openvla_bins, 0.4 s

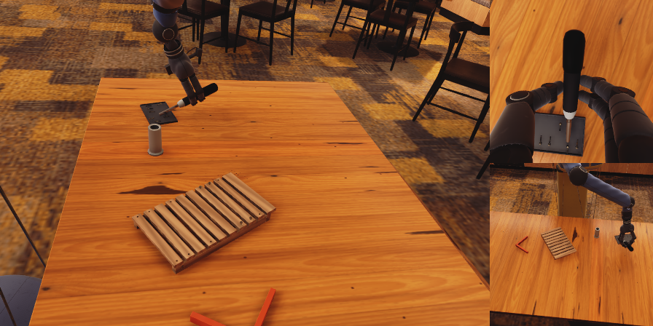R -180 -237 1383, 23 63 74, 45 60 -66, 23, tips 0 -23 177, 15 22 178, -15 22 177. Base. Camera 708, 10 -81 -58

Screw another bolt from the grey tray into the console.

119 133 126 129 127 127 14 128 128 128 128 128 128 128 128 128 128 128 128
